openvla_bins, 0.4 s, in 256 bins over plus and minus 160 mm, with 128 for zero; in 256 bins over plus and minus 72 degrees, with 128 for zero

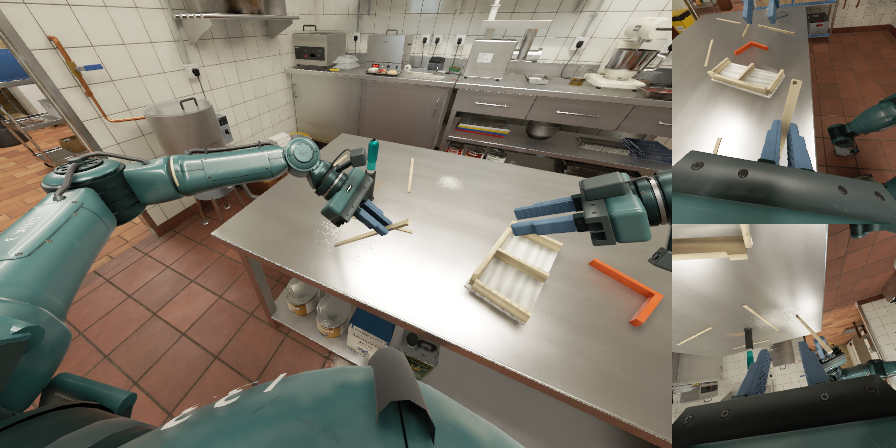R 321 -6 385, -62 18 76, -58 55 -60, 40. L 96 5 456, 77 61 20, -48 76 -43, 10. Base. Head 12 42. Camera 502, 0 -74 -67

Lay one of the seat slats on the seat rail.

105 147 160 162 96 120 93 149 114 76 122 161 96 0 128 128 128 128 128
